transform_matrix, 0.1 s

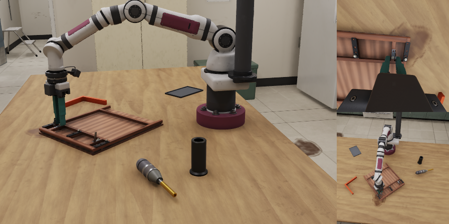R 551 -11 797, 3 1 -100, 66 -75 1, 15. Camera 360 1285 1254, -13 -94 -33, -99 14 -2
matrix: 0.753 0.657 0.030 0.551 0.658 -0.753 0.009 -0.011 0.029 0.013 -0.999 0.797; gripper: 0.015

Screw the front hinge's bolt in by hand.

matrix: 0.753 0.658 0.030 0.551 0.658 -0.753 0.009 -0.010 0.029 0.013 -0.999 0.797; gripper: 0.011
